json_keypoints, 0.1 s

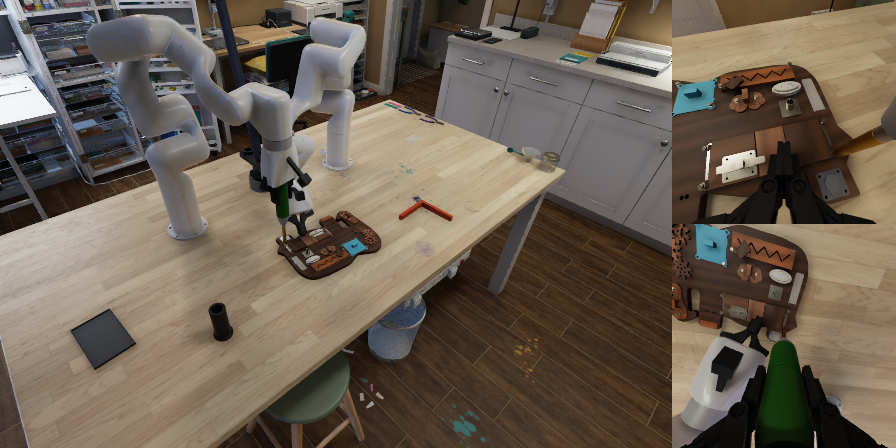R 343 -143 210, 0 -1 -100, 14 -99 1, 37. L 343 -79 46, 73 -26 -63, -33 -94 1, 0. Camera 1099 -630 826, -57 53 -63, 66 75 2
{"right": {"points": [343.5, -142.3, 330.0, 339.2, -114.7, 209.8, 347.2, -171.3, 210.2]}, "left": {"points": [255.8, -47.5, 121.9, 339.9, -88.0, 45.8, 346.5, -69.1, 45.7]}}

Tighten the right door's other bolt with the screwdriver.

{"right": {"points": [352.2, -143.5, 347.2, 350.6, -133.9, 227.2, 353.4, -154.1, 227.2]}, "left": {"points": [256.0, -46.4, 114.1, 339.1, -86.8, 36.9, 345.8, -67.8, 36.8]}}
